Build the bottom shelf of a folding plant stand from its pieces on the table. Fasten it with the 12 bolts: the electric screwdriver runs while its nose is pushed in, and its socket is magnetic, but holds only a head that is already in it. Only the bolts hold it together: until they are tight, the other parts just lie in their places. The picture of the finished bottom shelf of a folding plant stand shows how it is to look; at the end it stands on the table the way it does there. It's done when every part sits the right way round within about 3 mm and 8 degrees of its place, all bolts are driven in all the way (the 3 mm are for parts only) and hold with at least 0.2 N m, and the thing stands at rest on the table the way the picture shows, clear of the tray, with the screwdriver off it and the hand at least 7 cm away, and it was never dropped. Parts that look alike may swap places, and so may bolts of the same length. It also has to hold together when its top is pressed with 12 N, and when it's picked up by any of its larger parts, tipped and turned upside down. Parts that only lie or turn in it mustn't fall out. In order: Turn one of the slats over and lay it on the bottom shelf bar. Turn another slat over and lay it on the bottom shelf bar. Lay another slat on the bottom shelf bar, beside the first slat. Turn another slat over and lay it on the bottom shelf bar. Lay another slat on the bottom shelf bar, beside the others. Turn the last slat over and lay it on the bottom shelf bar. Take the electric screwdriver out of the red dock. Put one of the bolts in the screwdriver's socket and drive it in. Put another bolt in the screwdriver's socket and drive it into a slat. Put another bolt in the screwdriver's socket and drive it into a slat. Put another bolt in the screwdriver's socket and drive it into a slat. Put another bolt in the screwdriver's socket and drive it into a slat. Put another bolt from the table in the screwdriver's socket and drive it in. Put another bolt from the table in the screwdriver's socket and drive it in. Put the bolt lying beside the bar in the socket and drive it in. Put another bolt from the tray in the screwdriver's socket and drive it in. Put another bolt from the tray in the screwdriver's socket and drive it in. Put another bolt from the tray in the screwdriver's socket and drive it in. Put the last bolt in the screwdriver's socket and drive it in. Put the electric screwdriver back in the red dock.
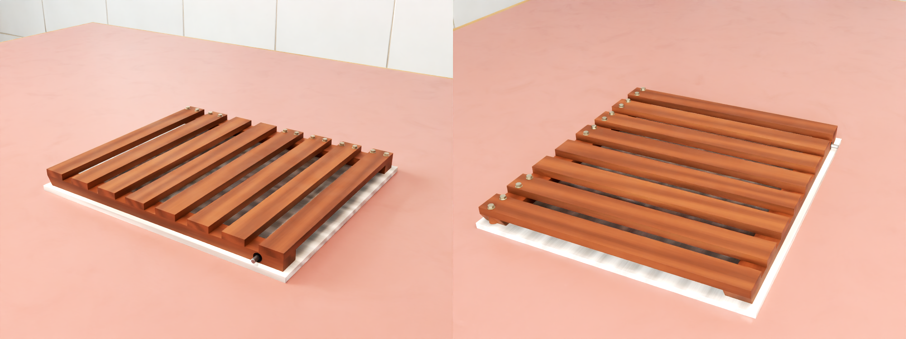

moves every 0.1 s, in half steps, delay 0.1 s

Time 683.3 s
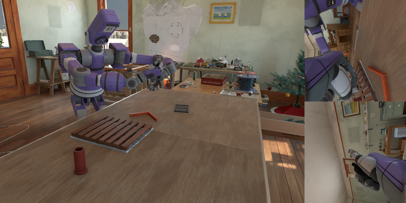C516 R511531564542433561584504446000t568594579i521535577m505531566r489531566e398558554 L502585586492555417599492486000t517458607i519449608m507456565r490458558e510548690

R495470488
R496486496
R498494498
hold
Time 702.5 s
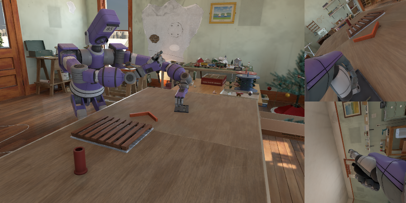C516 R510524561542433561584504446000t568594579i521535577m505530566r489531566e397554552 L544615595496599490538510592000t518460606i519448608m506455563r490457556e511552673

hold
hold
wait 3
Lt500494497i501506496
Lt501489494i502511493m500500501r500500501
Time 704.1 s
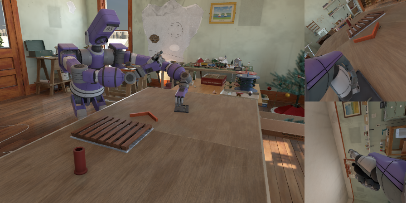C516 R510524561542433561584504446000t568594579i521535577m505530566r489531566e397554552 L544615595496599490538510592000t518460606i519448608m507455563r490457556e511551673

Lt502485490
Li503515489
L500492500
L500478500
L492466497498502494500
L481460490493506483500
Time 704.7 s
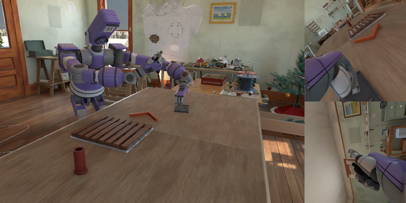C516 R510524561542433561584504446000t568594579i521535577m505530566r489531566e397554552 L544613595496599490538510592000t518460606i519448608m507455563r490457556e511551673

L471464482490510475500e501472538
L467474479490512471500
L463482479488514469500
L462482479487514467500
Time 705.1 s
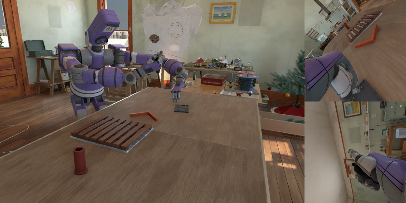C516 R510524561542433561584504446000t568594579i521535577m505530566r489531566e397554552 L540606591512598485546508589000t518460606i519448608m507455563r490457556e512546680

L463484479488512469500
L462484479489514467500
L463484479488514469500
L463484479486514469500
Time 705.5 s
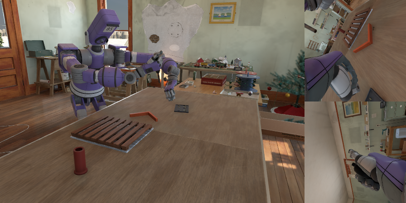C516 R510524561542433561584504446000t568594579i521535577m505530566r489531566e397554552 L533602586533591474556503583000t518460606i519448608m507455563r490457556e511544686

L465486479489514467500
L463486479489514467500
L463486479488512469500
L465488479488512469500
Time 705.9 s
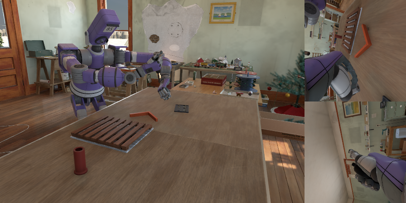C516 R510524561542433561584504446000t568594579i521535577m505530566r489531566e397554552 L526598581550578462564496577000t518460606i519448608m507455563r490457556e511543688

L465488479489514467500
L466486477489514467500
L466486477487514467500e501508492
L466488477487514465500
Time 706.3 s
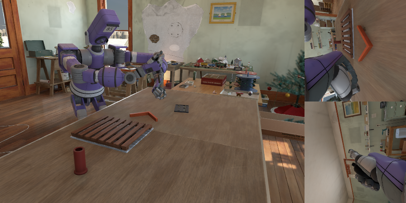C516 R510524561542433561584504446000t568594579i521535577m505530566r489531566e397554552 L520595577561563452569488572000t518460606i519448608m507455563r490457556e511544687

L468488477489514465500
L468488477489514467500
L468486475487514467500
L468486477487512467500
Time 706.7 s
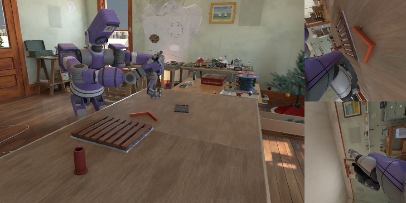C516 R510524561542433561584504446000t568594579i521535577m505530566r489531566e397554552 L512591571569539439571475565000t518460606i519448608m507455563r490457556e511548685

L471488480488510471500
L479490486492508479500
L487494493495506486500
L494496498
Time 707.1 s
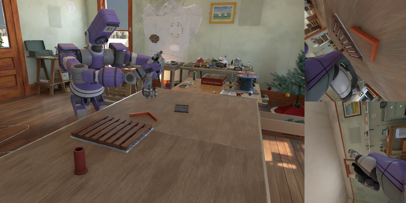C516 R510524561542433561584504446000t568594579i521535577m505530566r489531566e397554552 L506588566570520432570466562000t518460606i519448608m507455563r490457556e511552682

hold
hold
L500500500
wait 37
R500498502
R498496506494502498500
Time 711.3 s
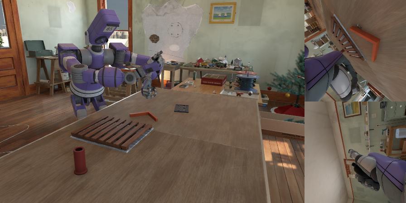C516 R510524561542433561584504446000t568594579i521535577m505530566r489531566e397554552 L505588566570517431570464562000t518460606i519448608m507455563r490457556e511553682

R497492510487504493500
R497492518479506488500
R496496524473506486500
R500516524479504488500
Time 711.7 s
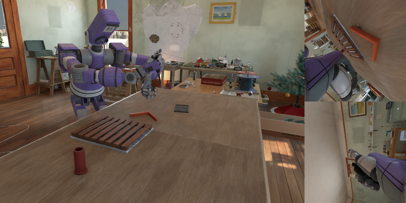C516 R510523563541437566583495444000t568594579i521535577m505530566r489531566e397554552 L505588566570517431570464562000t518460606i519448608m507455563r490457556e511553682

R506534521488504493500
R511542517494502498500
R509534509
R504520506
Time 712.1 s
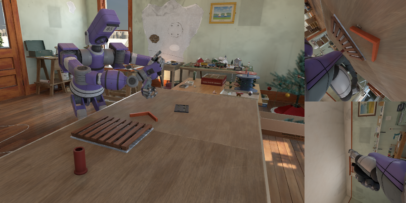C516 R510529568539442571580484443000t568594579i521535577m505530566r489531566e400557555 L505588566570517431570464562000t518460606i519448608m507455563r490457556e511553682

hold
R500498500
hold
hold
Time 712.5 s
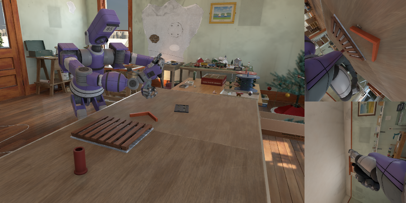C516 R511531568539442571580484443000t568594579i521535577m505530566r489531566e401558556 L505588566570517431570464562000t518460606i519448608m507455563r490457556e511553682

hold
hold
hold
hold
hold
hold
hold
hold
hold
hold
hold
hold
hold
hold
hold
hold
hold
hold
Lt503485490
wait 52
L508498501
L518496503
L534492507
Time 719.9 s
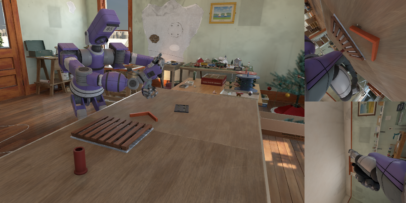C516 R511531568539442571580484443000t568594579i521535577m505530566r489531566e401558556 L506587566570517431570464562000t518460606i519448608m507455563r490457556e511552682

L548486508
L552484508
L550486506
L538484503
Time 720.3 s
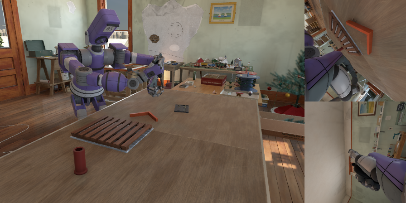C516 R511531568539442571580484443000t568594579i521535577m505530566r489531566e401558556 L516585567570517431570464562000t518460606i519448608m507455563r490457556e511549685

L518478497
L502480496502504502500
L496484496504508502500
L498490498504510502500
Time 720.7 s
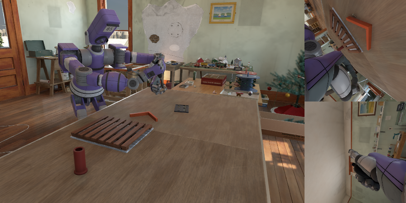C516 R511531568539442571580484443000t568594579i521535577m505530566r489531566e401558556 L519581567569518430571464561000t518460606i519448608m507455563r490457556e511546686

L498492500502510502500
L498494500
L498496500
L498498500500498500500
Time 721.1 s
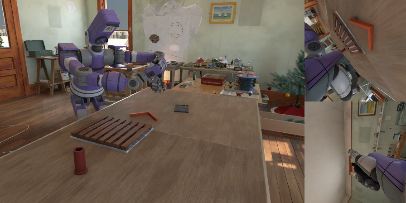C516 R511531568539442571580484443000t568594579i521535577m505530566r489531566e401558556 L519579567564520426575464556000t518460606i519448608m507455563r490457556e511542686

L500498500500496500500
L500498498
L498498496498498500500
hold
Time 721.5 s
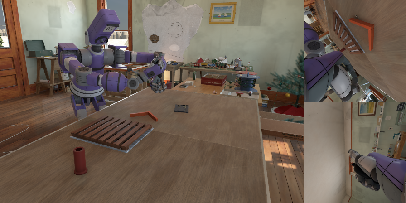C516 R511531568539442571580484443000t568594579i521535577m505530566r489531566e401558556 L519579566566520427574464557000t518460606i519448608m507455563r490457556e511542686

L500498498500498498500
L502498498
L502498498500498500500
L502498502
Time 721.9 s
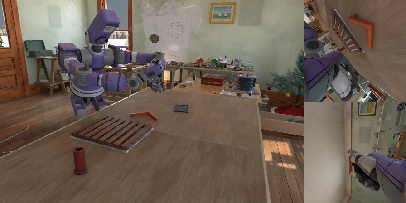C516 R511531568539442571580484443000t568594579i521535577m505530566r489531566e401558556 L519579566567519428573464558000t518460606i519448608m507455563r490457556e511543685

L500498506
L498498506498498500500
L496498504
L494500502
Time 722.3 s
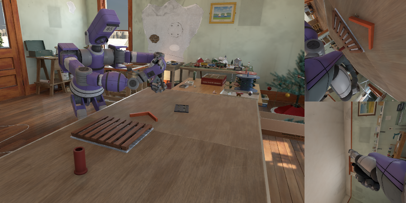C516 R511531568539442571580484443000t568594579i521535577m505530566r489531566e401558556 L519578567568519429572465559000t518460606i519448608m507455563r490457556e511543686

L494500500
L496500496500498498500
L498500494
L500500494
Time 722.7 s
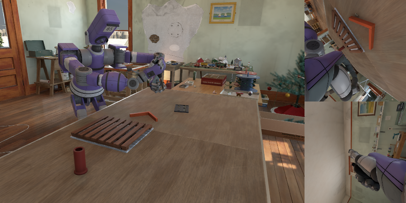C516 R511531568539442571580484443000t568594579i521535577m505530566r489531566e401558556 L518579567568518429572464560000t518460606i519448608m507455563r490457556e511544686

L504500496
L504498500500498500500
hold
L500498502
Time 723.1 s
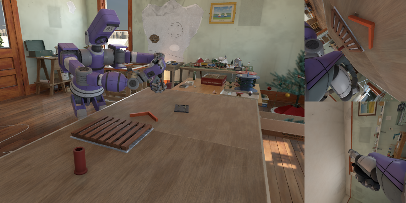C516 R511531568539442572580483443000t568594579i521535577m505530566r489531566e401558556 L519579566569518430571464560000t518460606i519448608m507455563r490457556e511544685

L500498502500498500500
hold
hold
L498500500
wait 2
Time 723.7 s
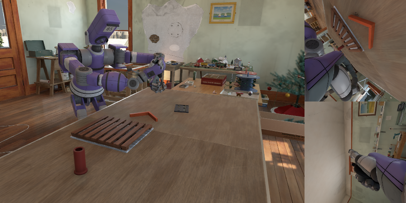C516 R511531568539442571580483443000t568594579i521535577m505530566r489531566e401558556 L519578566570518430570464561000t518460606i519448608m507455563r490457556e511545686

hold
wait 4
L500500500498498500500
L500500500496492498500
L500502500496484496500
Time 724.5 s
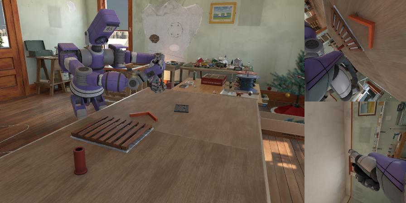C516 R511531568539442571580484443000t568594579i521535577m505530566r489531566e401558556 L519578566571517431570465563000t518460606i519448608m507455563r490457556e511545686

L498502498494476494500
L498500498492474493500e502522474
Re500494498 L498500498492474493500
L498500498492474493500
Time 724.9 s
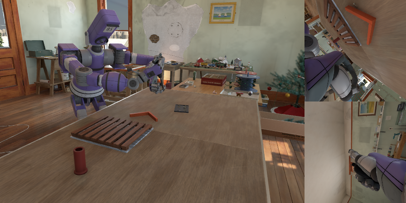C516 R511532568539442571580484443000t568594579i521535577m505530566r489531566e401559556 L519579566581511443557465574000t518460606i519448608m507455563r490457556e511550682

L498498498492478493500
L498502500494484496500
L498498500496490498500
hold
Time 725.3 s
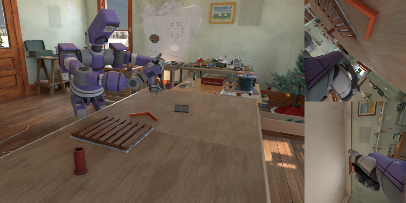C516 R511531568539442571580484443000t568594579i521535577m505530566r489531566e401558556 L519578567589506455544467583000t518460606i519448608m507455563r490457556e511553677

hold
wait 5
L500498500498494498500
L500498500496484496500
L498500498494478496500
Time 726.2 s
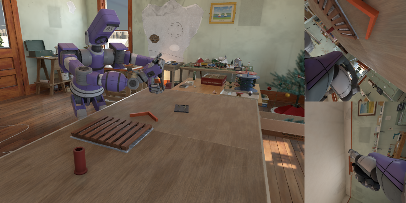C516 R511531568539442571580484443000t568594579i521535577m505530566r489531566e401557556 L519578567590505457542467585000t518460606i519448608m507455563r490457556e511554675

L498500496492476493500
L498500496492474493500
L498498498492474493500
L498498498492476493500
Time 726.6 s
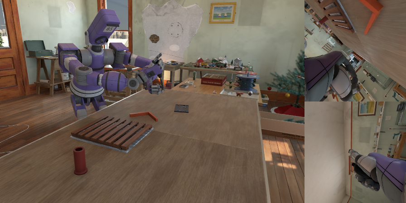C516 R511531568539442571580484443000t568594579i521535577m505530566r489531566e401557556 L519578567596499473525470592000t518460606i519448608m507455563r490457556e510559667

L498500498494482496500i503514489
L498500498496490498500
hold
hold
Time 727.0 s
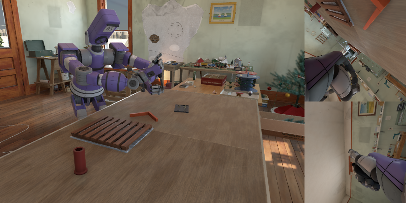C516 R511531568539442571580484443000t568594579i521535577m505530566r489531566e401557555 L519578567599495486512473596000t518460606i519449608m507455563r490457556e508562661

hold
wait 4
L500498500500498500500
L500498500498490498500
L500500500494482496500
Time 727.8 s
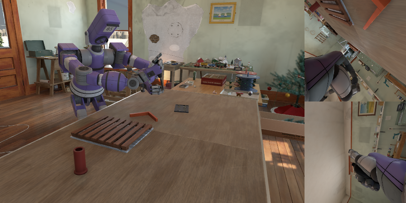C516 R511531568539442571580484443000t568594579i521535577m505530566r489531566e401557555 L519578567599495488510473596000t518460606i519449608m507455563r490457556e508562660

L498500498492478493500
L498500498492476493500
L500498498492474493500
L500498498494476494500e483510457
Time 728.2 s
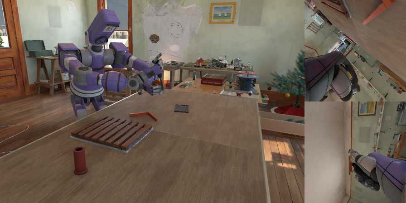C516 R511531568539442571580484443000t568594579i521535577m505530566r489531566e401557556 L519578567599490505493478597000t518460606i519449608m507455563r490457556e505566653

L498500498494480496500
L498500498496486498500
L500498498498492498500
hold
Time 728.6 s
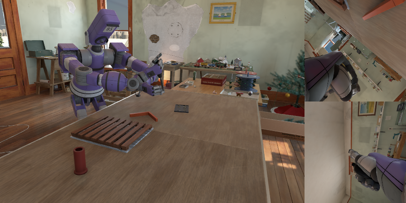C516 R511531568539442571580484443000t568594579i521535577m505530566r489531566e401558555 L519578568598488517481482596000t518460606i519449608m507455563r490457556e502568646

hold
Lt502485490
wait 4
L500500502500502500500
L500502502
L500502500500502502500
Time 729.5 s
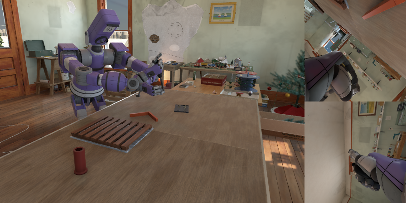C516 R511531568539442572580484443000t568594579i521535577m505530566r489531566e401558555 L519578568598487518480482596000t518460606i519449608m507455563r490457556e502568646

hold
hold
hold
hold
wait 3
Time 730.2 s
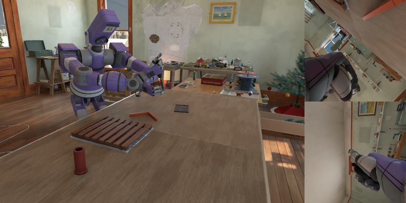C516 R511531568539442571580484443000t568594579i521535577m505530566r489531565e401558556 L519578567598488517481482596000t518460606i519449608m507455563r490457556e502568646

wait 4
L500502502
hold
hold
hold
Lt501485490
hold
